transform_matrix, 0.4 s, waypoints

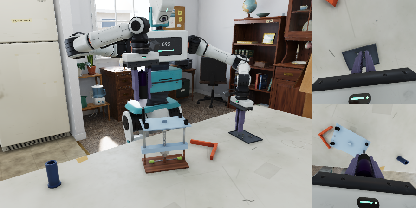R 477 -291 302, 1 0 -100, 6 -100 0, 37. L 451 266 43, 0 0 -100, -98 17 0, 11. Base. Camera 1287 -646 542, -85 43 -29, 46 89 -2
right matrix: 0.998 0.059 0.005 0.477 0.059 -0.998 0.005 -0.291 0.006 -0.005 -1.000 0.302; gripper: 0.037
left matrix: -0.173 -0.985 -0.004 0.451 -0.985 0.173 0.000 0.266 0.001 0.004 -1.000 0.043; gripper: 0.011
base: 0.000 0.000 0.000

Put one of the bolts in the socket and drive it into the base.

right matrix: 0.998 0.058 -0.004 0.477 0.058 -0.998 -0.002 -0.291 -0.005 0.002 -1.000 0.296; gripper: 0.027
left matrix: -0.175 -0.985 -0.004 0.451 -0.985 0.175 -0.003 0.266 0.004 0.004 -1.000 0.042
